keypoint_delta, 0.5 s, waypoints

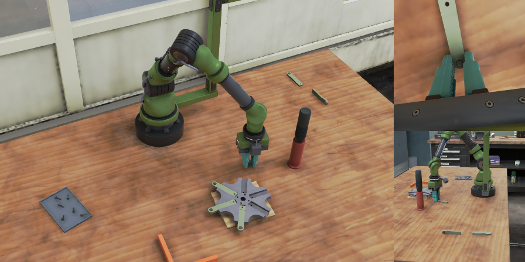R 205 1272 1235, -1 100 3, 98 0 20, 18. Camera 1290, 2 68 74, 100 -3 0

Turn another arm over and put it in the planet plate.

R499504503512500492492500488
